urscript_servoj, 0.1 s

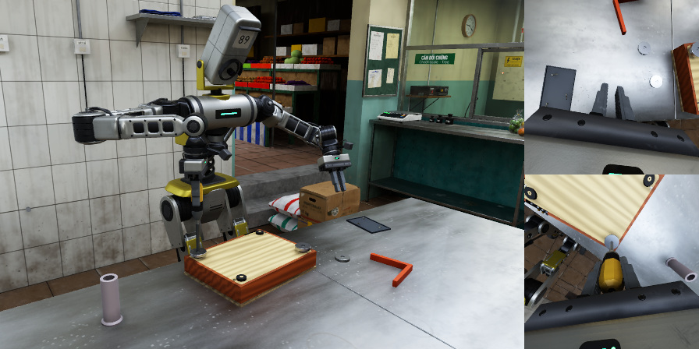R joints 85 77 -82 123 -90 93 1, 353 -316 230, 0 0 -100, 71 -71 0, 31. L joints 27 61 -33 125 -126 76 27, 440 247 174, 47 -17 -87, -34 -94 0, 15. Torso joints 434. Base. Camera 1262 -963 587, -69 68 -25, 70 71 2
servoj([1.4758, 1.3430, -1.4283, 2.1395, -1.5650, 1.6210, 0.0094]) # right
rq_move(183) # right
servoj([0.4792, 1.0582, -0.5704, 2.1772, -2.2023, 1.3285, 0.4736]) # left
rq_move(221) # left
set_torso([0.434])
set_base([0.000, 0.000, 0.0000])

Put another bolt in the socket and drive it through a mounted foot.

servoj([1.4678, 1.3380, -1.4331, 2.1321, -1.5677, 1.6124, 0.0066]) # right
rq_move(255) # right
servoj([0.4802, 1.0568, -0.5711, 2.1761, -2.2026, 1.3295, 0.4731]) # left
set_base([0.000, 0.000, 0.0002])
